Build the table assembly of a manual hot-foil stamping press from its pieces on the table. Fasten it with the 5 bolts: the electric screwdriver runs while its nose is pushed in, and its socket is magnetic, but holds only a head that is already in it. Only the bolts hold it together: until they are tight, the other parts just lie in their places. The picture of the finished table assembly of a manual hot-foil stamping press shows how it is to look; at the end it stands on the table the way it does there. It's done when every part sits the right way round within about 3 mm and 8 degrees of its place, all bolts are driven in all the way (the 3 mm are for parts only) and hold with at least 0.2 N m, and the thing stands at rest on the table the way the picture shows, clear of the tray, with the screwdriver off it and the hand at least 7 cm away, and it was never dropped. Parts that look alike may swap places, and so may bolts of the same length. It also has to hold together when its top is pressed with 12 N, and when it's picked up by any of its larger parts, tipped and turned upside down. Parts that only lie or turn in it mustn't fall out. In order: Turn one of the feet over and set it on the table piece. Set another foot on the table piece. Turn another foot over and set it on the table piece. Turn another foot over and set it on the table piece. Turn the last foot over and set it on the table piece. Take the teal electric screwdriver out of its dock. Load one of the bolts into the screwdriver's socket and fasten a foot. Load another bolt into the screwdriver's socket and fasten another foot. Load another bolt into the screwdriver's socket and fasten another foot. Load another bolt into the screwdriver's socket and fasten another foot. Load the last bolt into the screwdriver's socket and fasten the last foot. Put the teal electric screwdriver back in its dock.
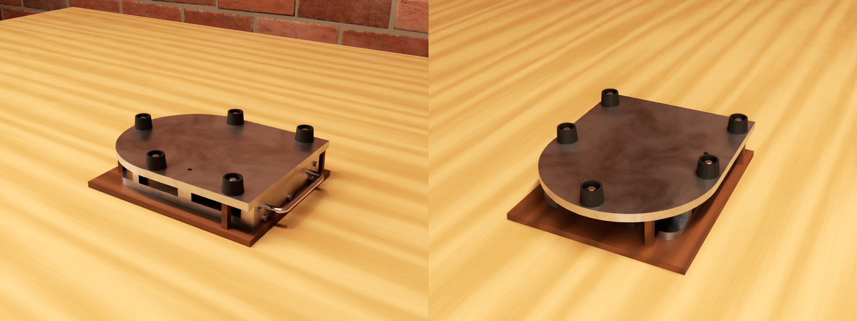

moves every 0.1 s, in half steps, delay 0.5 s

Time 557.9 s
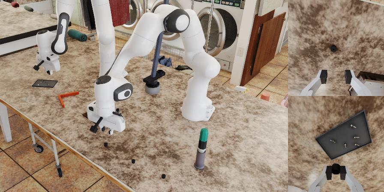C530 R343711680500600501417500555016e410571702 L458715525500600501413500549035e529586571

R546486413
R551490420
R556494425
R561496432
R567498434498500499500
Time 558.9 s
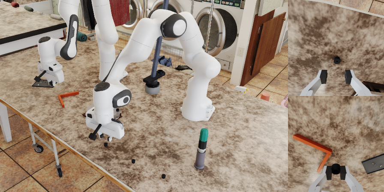C530 R365706632500600501418500557016e417571691 L458719522500600500412500548035e527588569

R597508460498500499500
R597508460
R598508463
R599506461500500500500
R599508459e503508475
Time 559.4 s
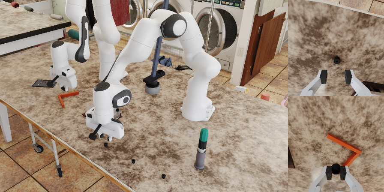C530 R389707619500600501418500558016e422570687 L458719522500600500412500548035e527588569

R590514461
R574522467
R548526479
R520526490
R502516496
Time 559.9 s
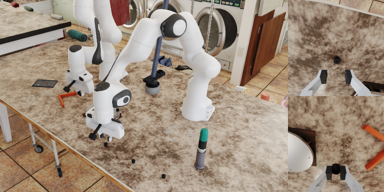C530 R416709608499600501419499558016e426572681 L458719522500600500412500548035e527588569

R500506500 L500500500
hold
hold
hold
hold
